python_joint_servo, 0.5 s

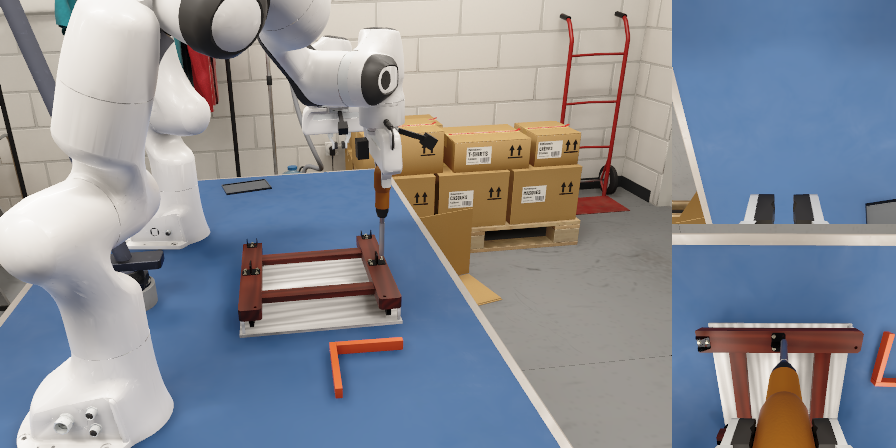R joints -25 22 65 117 -26 55 53, 533 -22 251, 2 0 -100, 0 -100 0, 35. L joints -49 -6 38 146 6 39 74, 500 450 201, 0 0 -100, -100 0 0, 12. Camera 319 -1138 618, 9 92 -38, 99 -11 -3
right.servo_j([-0.429, 0.392, 1.126, 2.041, -0.454, 0.960, 0.931])
right.gripper.move(0.035)
left.servo_j([-0.857, -0.106, 0.664, 2.551, 0.108, 0.674, 1.294])
left.gripper.move(0.012)

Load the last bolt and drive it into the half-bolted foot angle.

right.servo_j([-0.412, 0.417, 1.104, 2.035, -0.469, 0.950, 0.933])
right.gripper.move(0.000)
